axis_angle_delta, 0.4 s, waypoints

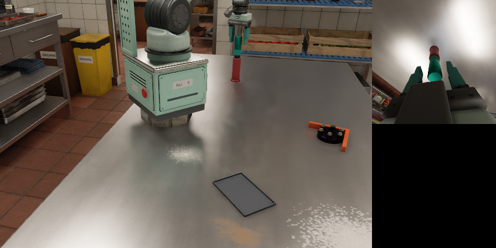R 481 172 955, 2 1 -100, 38 -92 0, 62. Camera -540 -1012 1318, 47 76 -46, 85 -53 0

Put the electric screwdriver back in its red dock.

position: 0.0 0.0 6.4; rotation: -0.43 0.83 -0.36 0.1
